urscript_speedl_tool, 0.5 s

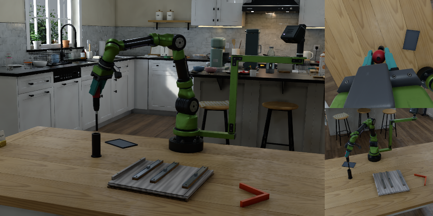R -292 268 1857, -37 90 21, 49 0 87, 34. Camera 1327, 0 18 98, 100 -2 0

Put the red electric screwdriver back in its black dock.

speedl(in_tool([-0.030, -0.003, 0.069, 0.00, 0.00, 0.00]), a=5)
rq_move(255)
